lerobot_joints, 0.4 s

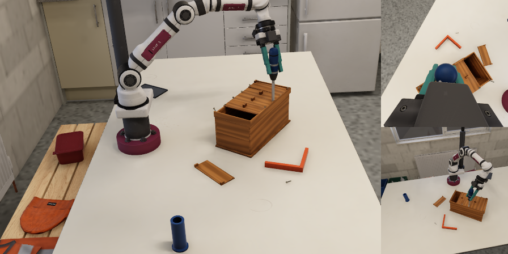R joints -14 41 56 -59 98 58, 526 12 281, 17 -46 -87, -94 -34 0, 33. Camera 363 -1603 975, -8 87 -49, 100 5 -8
{"j1.pos": -14.4, "j2.pos": 41.1, "j3.pos": 55.6, "j4.pos": -59.5, "j5.pos": 97.8, "j6.pos": 58.5, "grip.pos": 42}

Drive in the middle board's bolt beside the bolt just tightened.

{"j1.pos": -14.7, "j2.pos": 41.3, "j3.pos": 51.8, "j4.pos": -61.3, "j5.pos": 102.2, "j6.pos": 55.1, "grip.pos": 0}
